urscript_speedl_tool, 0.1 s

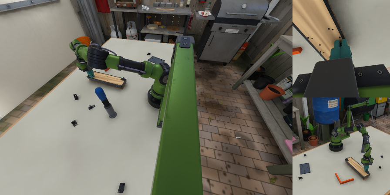R -413 477 590, -6 100 4, -53 0 -85, 5. Camera 540, 0 78 62, 100 0 0

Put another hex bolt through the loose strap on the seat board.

speedl(in_tool([-0.004, -0.004, 0.008, 0.00, 0.00, 0.00]), a=5)
rq_move(255)
